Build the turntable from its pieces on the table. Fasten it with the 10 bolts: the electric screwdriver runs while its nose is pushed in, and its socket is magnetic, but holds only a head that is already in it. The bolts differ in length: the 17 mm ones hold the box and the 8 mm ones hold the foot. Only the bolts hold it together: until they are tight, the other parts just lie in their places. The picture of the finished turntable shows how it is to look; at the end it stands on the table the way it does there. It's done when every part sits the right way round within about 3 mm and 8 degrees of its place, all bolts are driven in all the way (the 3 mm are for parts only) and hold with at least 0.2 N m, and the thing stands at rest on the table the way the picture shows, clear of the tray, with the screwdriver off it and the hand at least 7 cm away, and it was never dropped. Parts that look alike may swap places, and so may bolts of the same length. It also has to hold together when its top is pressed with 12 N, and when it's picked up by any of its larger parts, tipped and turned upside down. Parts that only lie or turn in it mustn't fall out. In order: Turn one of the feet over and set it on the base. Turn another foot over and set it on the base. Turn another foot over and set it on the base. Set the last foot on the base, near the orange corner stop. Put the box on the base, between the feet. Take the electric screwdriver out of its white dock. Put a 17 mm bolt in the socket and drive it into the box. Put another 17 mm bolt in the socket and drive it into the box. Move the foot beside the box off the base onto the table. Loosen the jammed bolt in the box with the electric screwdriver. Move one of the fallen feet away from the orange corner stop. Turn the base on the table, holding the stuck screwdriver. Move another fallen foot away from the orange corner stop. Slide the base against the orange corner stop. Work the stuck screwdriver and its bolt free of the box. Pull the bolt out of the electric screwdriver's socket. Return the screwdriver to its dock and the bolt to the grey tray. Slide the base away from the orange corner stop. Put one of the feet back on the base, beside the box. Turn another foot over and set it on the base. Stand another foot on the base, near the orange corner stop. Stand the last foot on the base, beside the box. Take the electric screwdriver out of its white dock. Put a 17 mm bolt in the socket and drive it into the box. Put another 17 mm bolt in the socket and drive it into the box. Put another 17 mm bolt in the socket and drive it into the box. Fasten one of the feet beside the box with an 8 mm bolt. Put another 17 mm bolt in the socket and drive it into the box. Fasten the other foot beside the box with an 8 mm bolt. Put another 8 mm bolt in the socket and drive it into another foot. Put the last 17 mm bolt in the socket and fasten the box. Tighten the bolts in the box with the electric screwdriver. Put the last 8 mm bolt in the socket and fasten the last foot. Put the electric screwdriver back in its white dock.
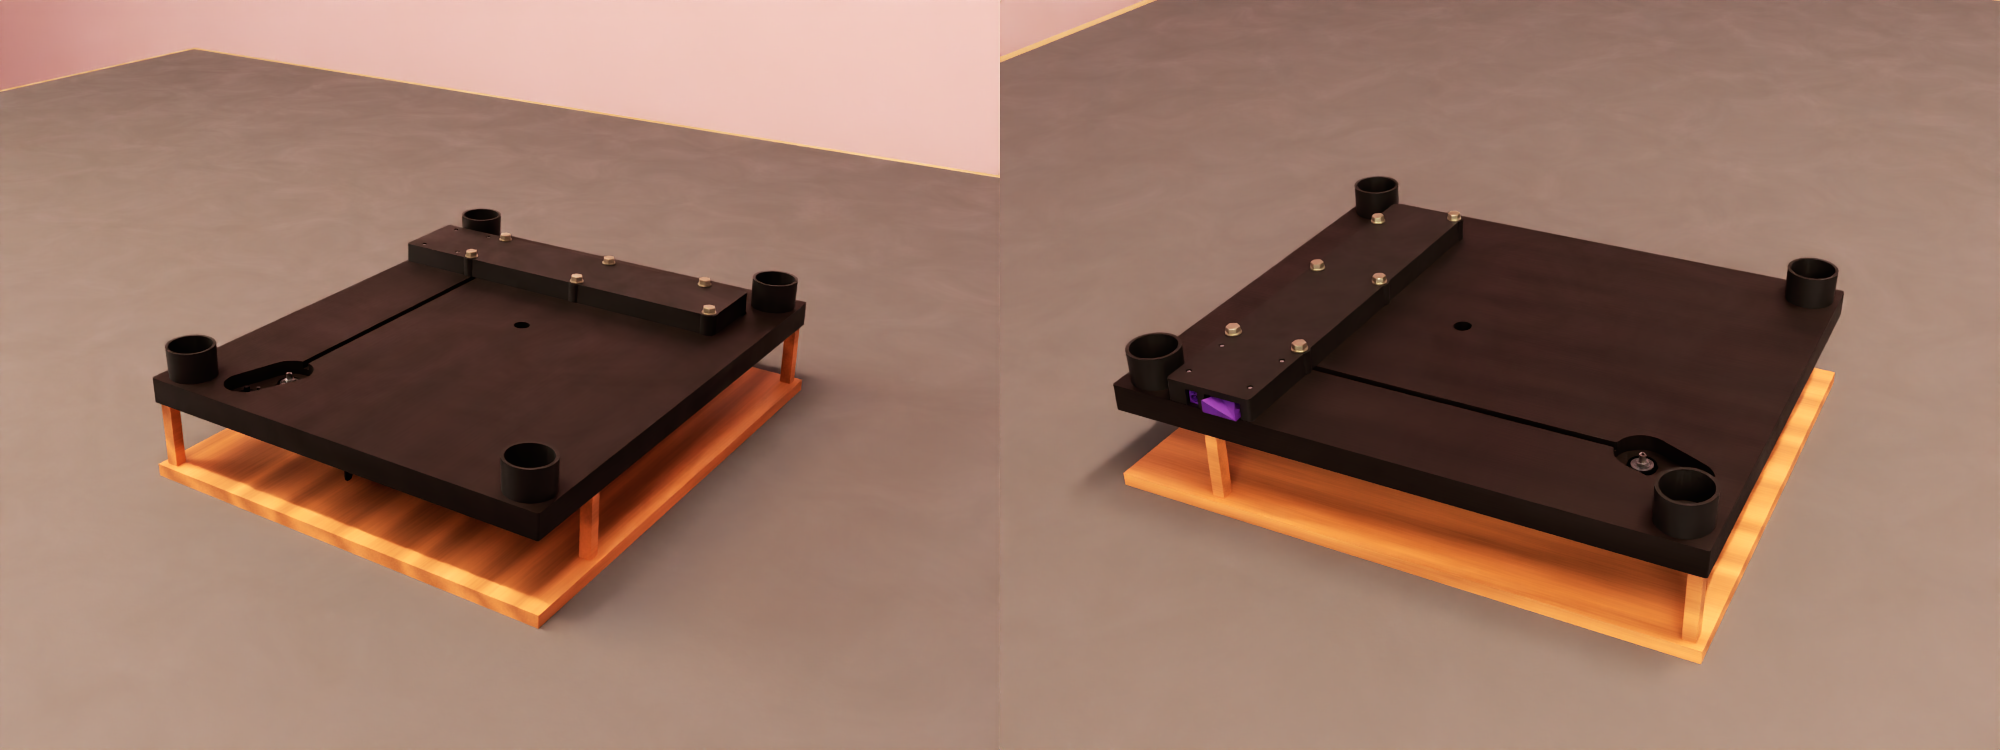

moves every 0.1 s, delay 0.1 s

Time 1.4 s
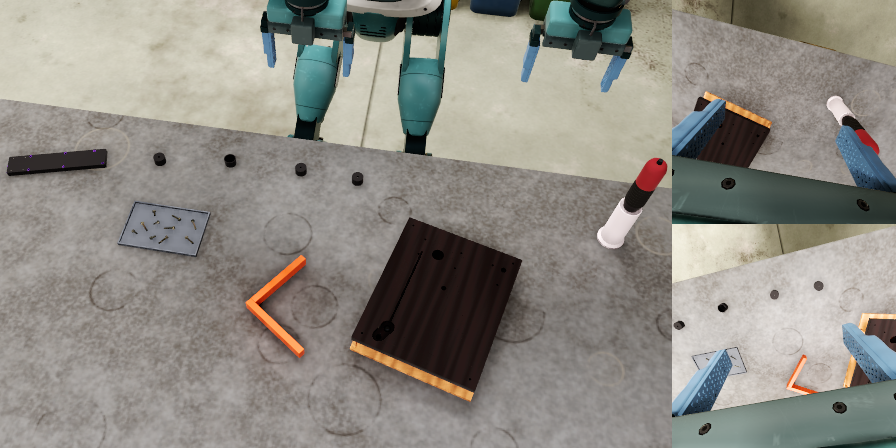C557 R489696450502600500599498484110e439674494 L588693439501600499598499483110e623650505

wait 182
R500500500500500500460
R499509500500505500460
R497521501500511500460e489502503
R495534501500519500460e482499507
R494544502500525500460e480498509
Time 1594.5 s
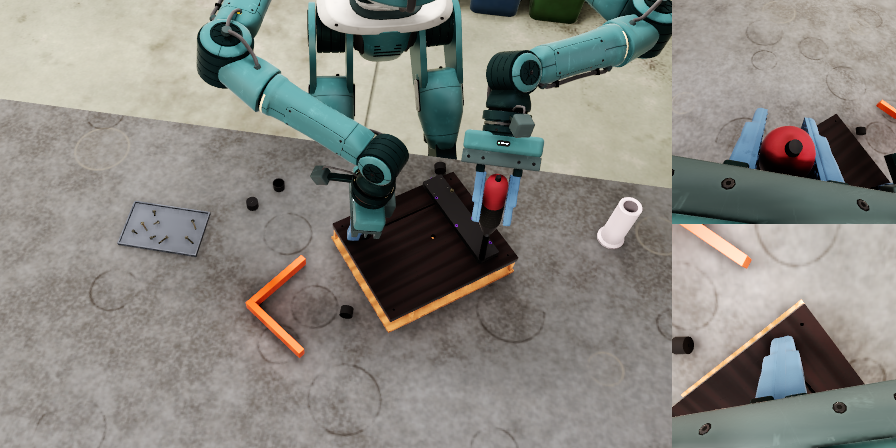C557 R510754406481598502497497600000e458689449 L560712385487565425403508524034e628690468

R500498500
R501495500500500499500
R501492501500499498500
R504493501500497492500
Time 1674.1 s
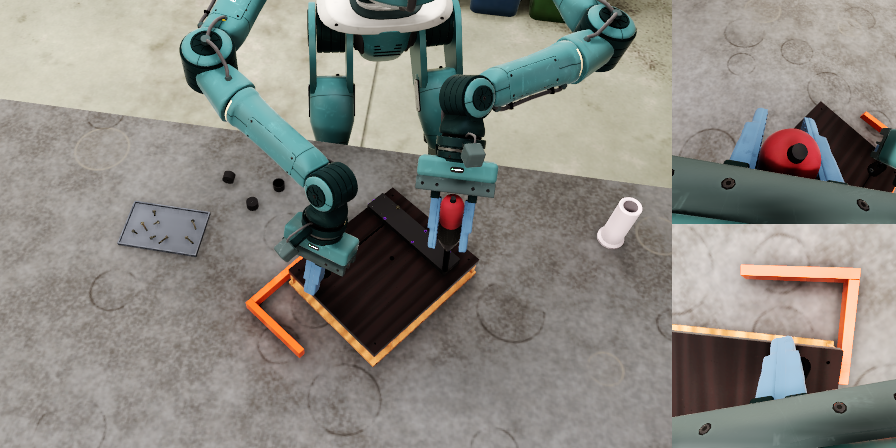C557 R493753380483595473413498549000e451695452 L543715375488567427403507522034e608690460

hold
hold
hold
hold
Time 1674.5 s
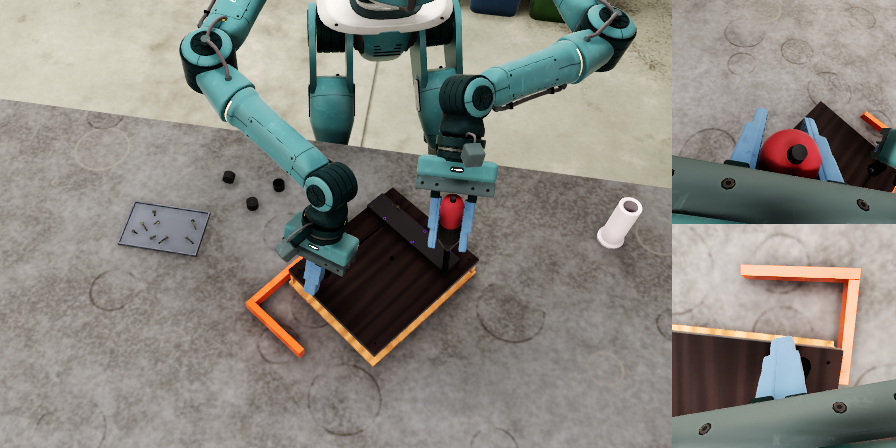C557 R493753380483595473413498549000e451695452 L543715375489567427403508522034e608690460

hold
hold
hold
hold
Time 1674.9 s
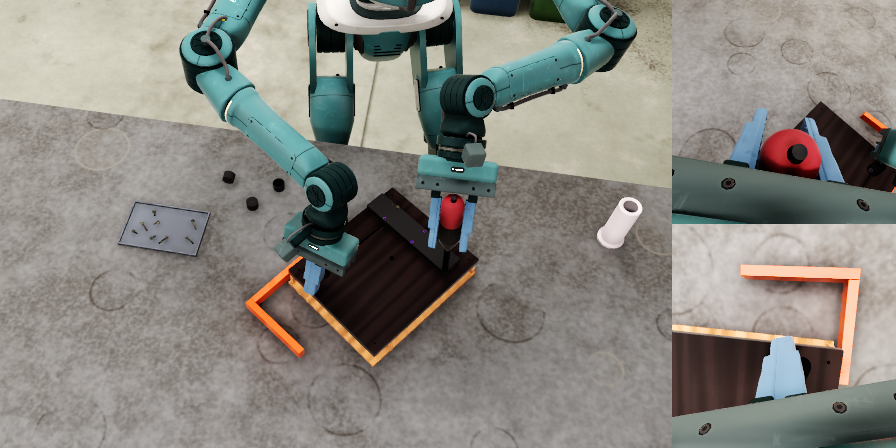C557 R493753380483595473413498549000e451695452 L543715375489567427403507522034e608690460

hold
hold
hold
hold
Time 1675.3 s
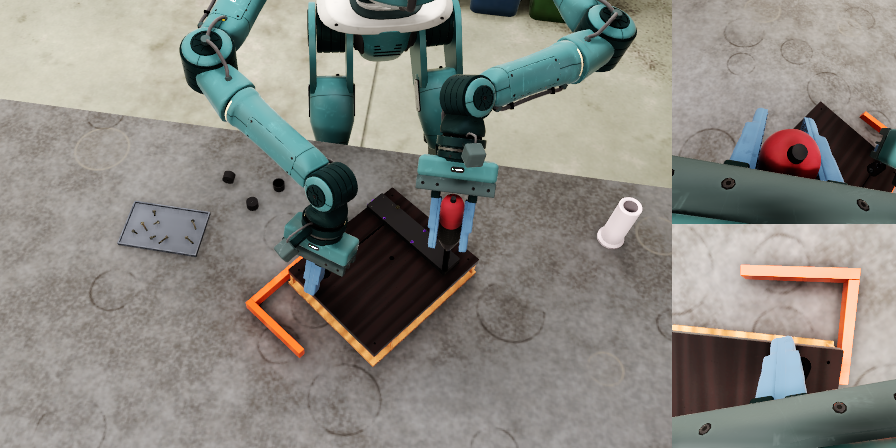C557 R493753380483595473413498549000e451695452 L543715375489567427403507522034e608690460

L498503498
R500505499
R500497500
R501490500500499500514
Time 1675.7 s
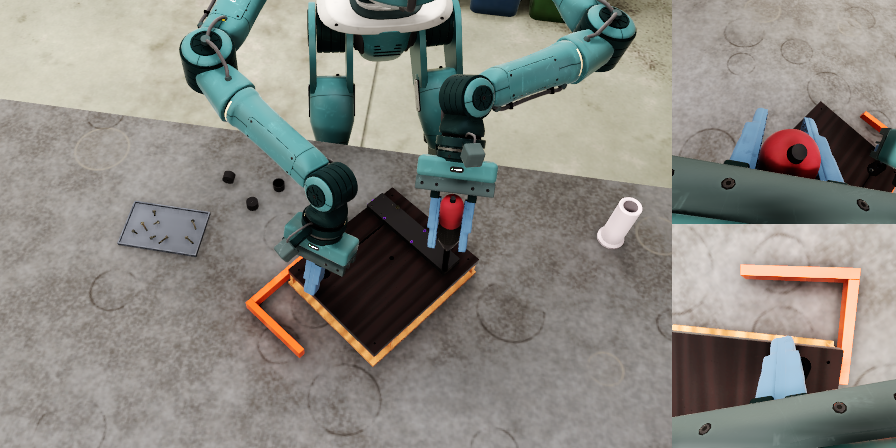C557 R493753380483595474413498549000e451695452 L543715375489567427403508522034e608690460

R505483498498496500511
R511485496495491499500
R519492494492482498500
R525496491490475498500
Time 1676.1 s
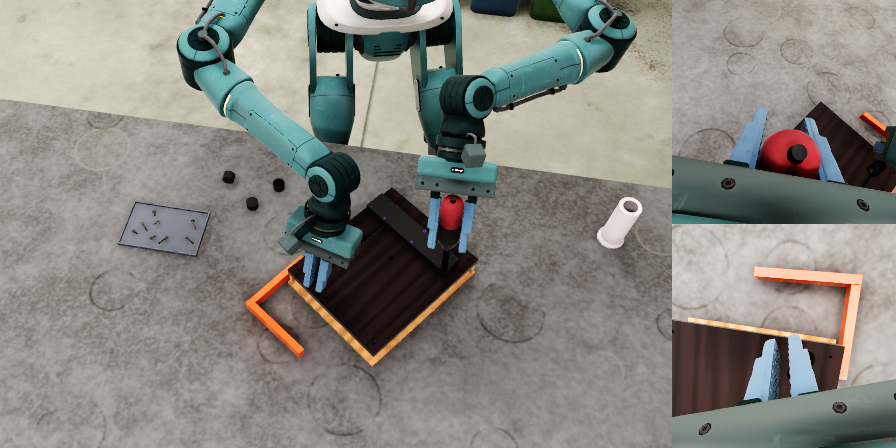C557 R496748379487593467408501539011e449693452 L543715375489567427403507522034e607690460

R528498491489473498500
R529499491488471498500
R530499492488471498500
R530499492488471497500
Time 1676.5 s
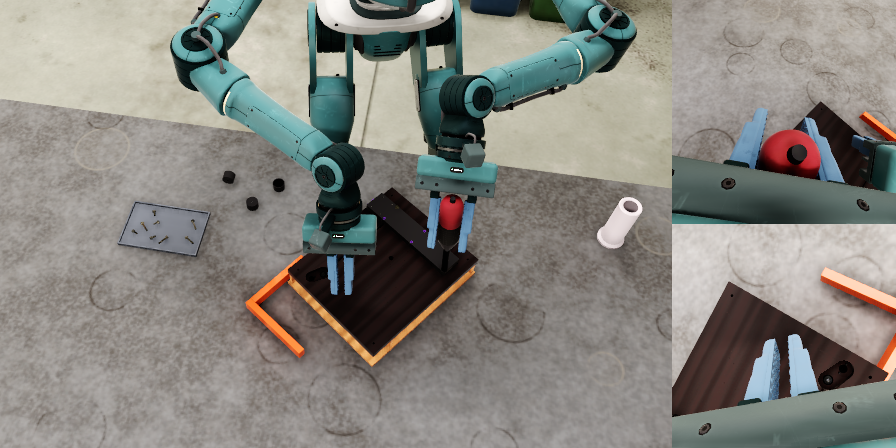C557 R508747376507586450400506497011e447695453 L543715375489567427403507522034e608690460

R531499493488471497500e498505501
R530498493489471497500
R531497492488471497500
R529499493488472498500
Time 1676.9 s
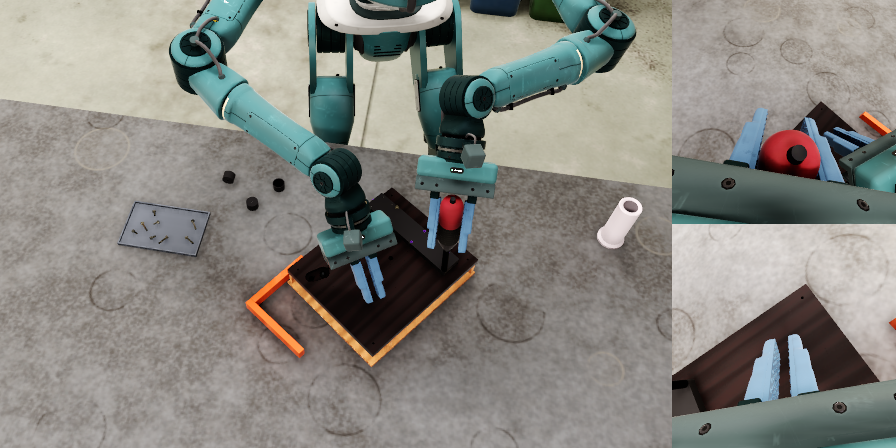C557 R521746373534576445412506453011e447698453 L543715375488567427403507522034e608690460

R526502496489474498500
R522505497491479498500
R512513499495488499500
R504517500498495500500
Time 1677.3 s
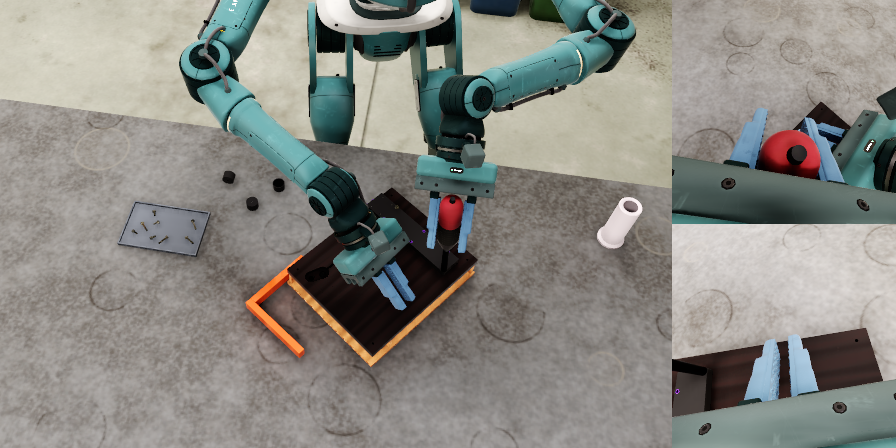C557 R531747372555567450433499426011e451704453 L543715375488567427403506522034e608691460

R500513500
R500509500
R500508499
R500507499
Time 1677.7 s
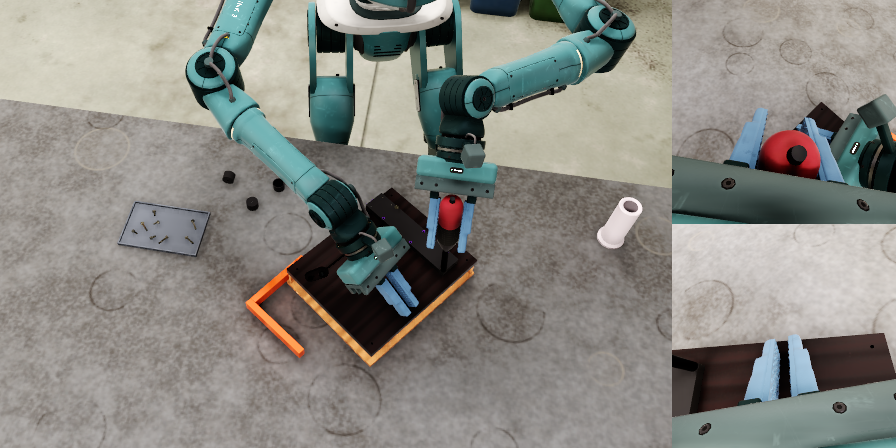C557 R532752372556566450435498424011e452707453 L542715375488567427403507522034e608690460

R500504500
hold
hold
hold
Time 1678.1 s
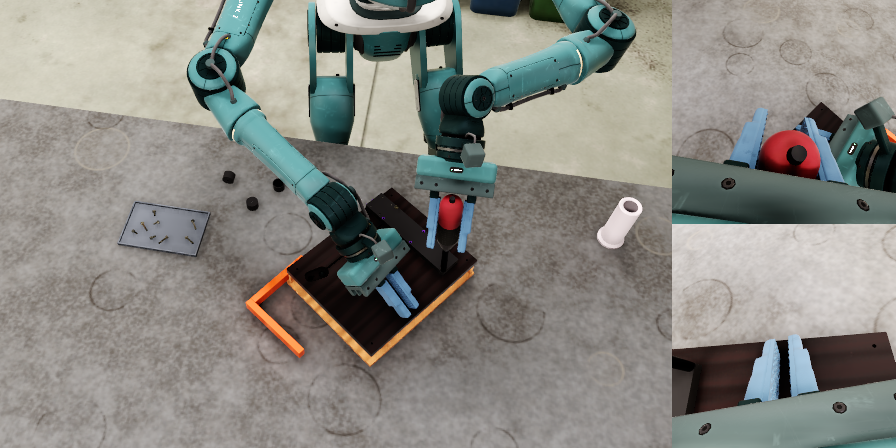C557 R532753372556566450435498424011e452707453 L542715375488567427403507522034e608691460

hold
hold
hold
hold
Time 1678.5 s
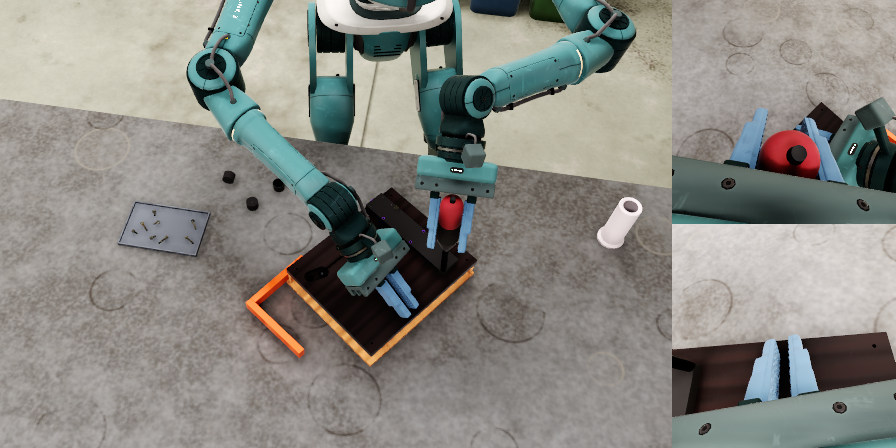C557 R532753372556566450435498424011e452707453 L542715375488567427403507522034e608691460

L500504499
L500503499
hold
hold
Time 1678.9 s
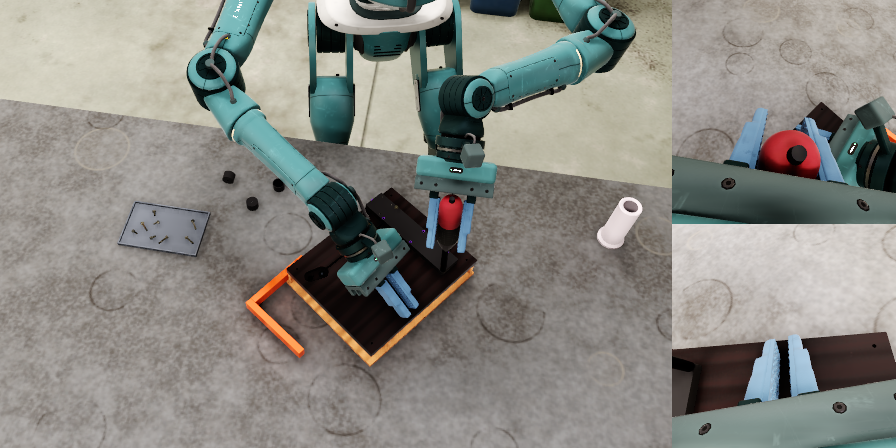C557 R532753372556566450435498424011e452707453 L542715375488567427403507522034e608691460

L500504498
L500503498
hold
hold
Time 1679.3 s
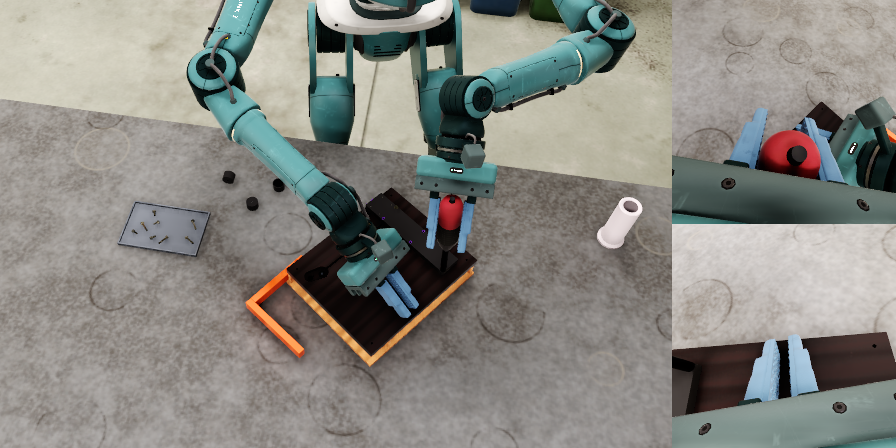C557 R532753372556566450435498424011e452707453 L542715375488567427403506522034e608691460

hold
L499503499
hold
hold
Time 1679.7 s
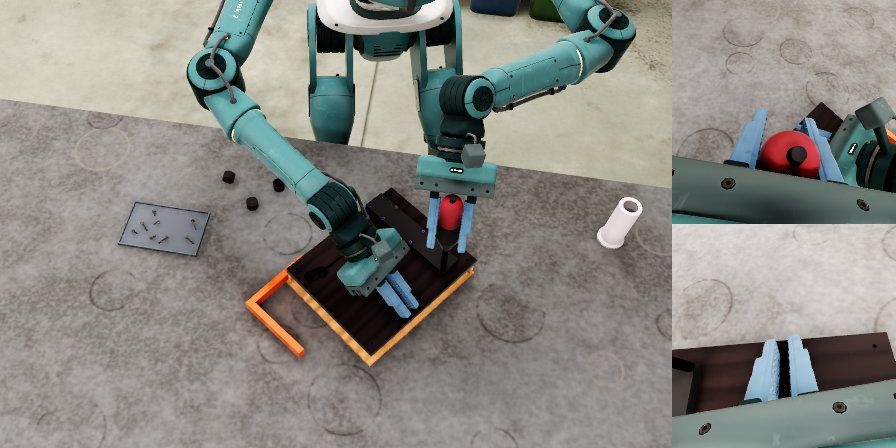C557 R532753372556566450435498424011e452707453 L542715375488567427403506522034e608691460

hold
hold
hold
hold
